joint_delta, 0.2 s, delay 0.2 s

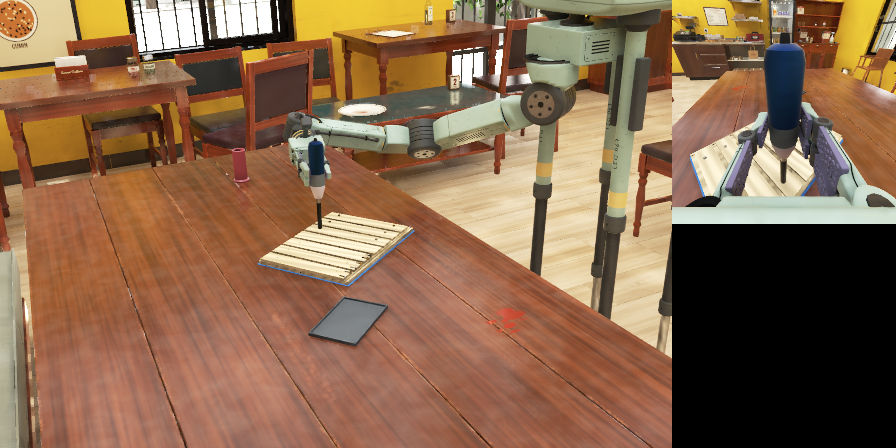R joints 59 65 -59 66 -49 87 -75, 822 -90 154, 19 96 -19, 98 -19 1, 37. Torso joints 608. Base. Camera 1398 1373 690, -36 -85 -39, -91 41 -5

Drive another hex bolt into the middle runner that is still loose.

R485536493521490501536483
